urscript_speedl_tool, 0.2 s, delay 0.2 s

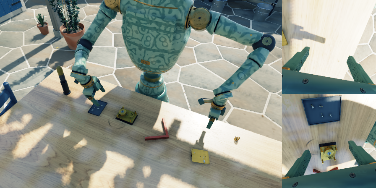R -205 851 780, 39 92 7, 18 -15 97, 90. L 411 891 664, -1 100 -1, 40 1 91, 90. Base. Camera 983, 2 72 69, 100 -3 0

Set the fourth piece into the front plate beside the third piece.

speedl(in_tool([0.000, 0.000, 0.000, 0.00, 0.00, 0.00]), a=5) # right
rq_move(47) # right
speedl(in_tool([0.000, 0.000, 0.000, 0.00, 0.00, 0.00]), a=5) # left
rq_move(47) # left
set_base([-0.005, 0.180, 0.01])
